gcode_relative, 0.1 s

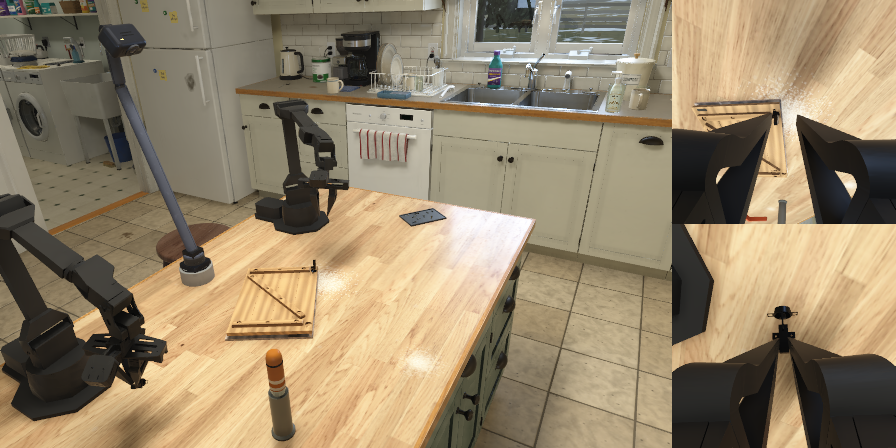R 290 -444 88, -11 -1 -99, 89 44 -10, 8. L 309 255 176, 3 -19 -98, 92 38 -4, 22. Camera 1051 -849 784, -48 76 -44, 86 51 -5

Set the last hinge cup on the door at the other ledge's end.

T1 G91 G1 X9.9 Y20.6 Z1.6 A-1.8 B-0.9 C4.6 S3.3
T2 G91 G1 X-2.4 Y8.6 Z6.6 A-0.4 B-1.0 C6.4 S22.4
